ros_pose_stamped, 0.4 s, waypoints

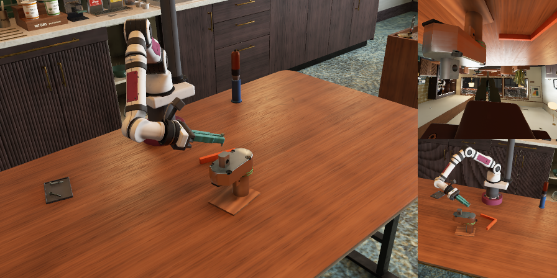R 421 -65 180, 20 90 -39, -97 24 7, 4. Camera 1208 -676 737, -70 52 -49, 61 79 -5
pose: {position: {x: 0.4209, y: -0.0650, z: 0.1803}, orientation: {x: -0.499, y: 0.667, z: 0.361, w: 0.418}}
gripper: {position: 0.0037}

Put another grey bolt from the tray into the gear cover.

pose: {position: {x: 0.4411, y: -0.0446, z: 0.1838}, orientation: {x: -0.519, y: 0.620, z: 0.382, w: 0.447}}
gripper: {position: 0.0004}
